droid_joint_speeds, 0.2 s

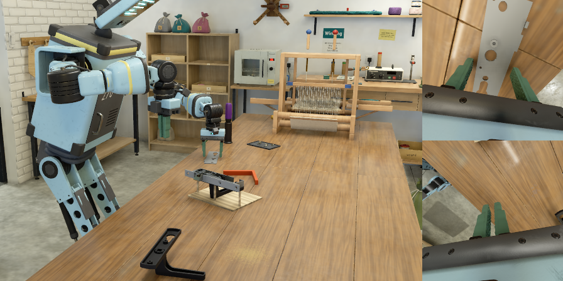R joints 105 65 -81 111 -89 96 -13, 442 -338 267, 0 0 -100, 87 -50 0, 9. L joints 57 50 -58 96 -121 84 -43, 450 322 18, -1 0 -100, -99 -14 1, 67. Torso joints 468. Base. Camera 960 -1817 637, -23 94 -24, 97 24 1

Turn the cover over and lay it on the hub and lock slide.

[0.00, 0.00, 0.00, 0.00, 0.00, 0.00, 0.00, 0.92, -0.01, -0.01, -0.01, -0.03, -0.02, -0.03, -0.01, 0.39, 0.000, 0.000, 0.000, 0.00]
